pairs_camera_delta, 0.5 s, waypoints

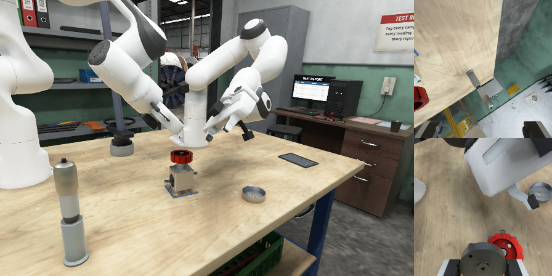R -98 -42 732, 52 54 67, 48 46 -74, 43. L 32 -15 695, -42 73 -54, 53 -29 -80, 80. Camera 389, 5 -96 -28

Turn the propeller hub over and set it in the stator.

R: position x=+14 y=+21 z=+1 rotation rx=-23.6 ry=-18.2 rz=+7.5 grip=-10 | L: position x=+58 y=+44 z=+2 rotation rx=+24.2 ry=-15.2 rz=-14.7
